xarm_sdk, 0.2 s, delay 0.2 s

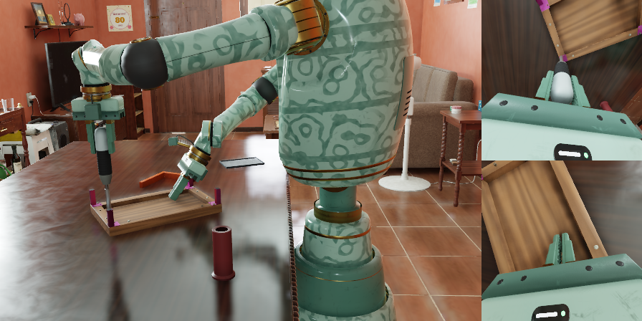R 462 63 26, 45 38 -81, 63 -77 -1, 4. L 512 300 217, 1 -2 -100, -95 -30 0, 32. Base. Camera -227 1250 483, 36 -90 -26, -93 -37 -3
right.set_servo_cartesian([462.5, 63.2, 25.5, -179.4, -35.8, 39.0])
right.set_gripper_position(32)
left.set_servo_cartesian([512.1, 299.7, 217.2, 179.9, -1.4, -72.7])
left.set_gripper_position(247)
base.move(0.0, 0.0, 0.0)

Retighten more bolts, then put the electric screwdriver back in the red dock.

right.set_servo_cartesian([462.4, 62.7, 22.7, -179.4, -35.6, 39.0])
right.set_gripper_position(55)
left.set_servo_cartesian([512.3, 299.8, 218.0, 179.9, -1.4, -72.7])
left.set_gripper_position(174)
base.move(0.0, -0.1, 0.0)
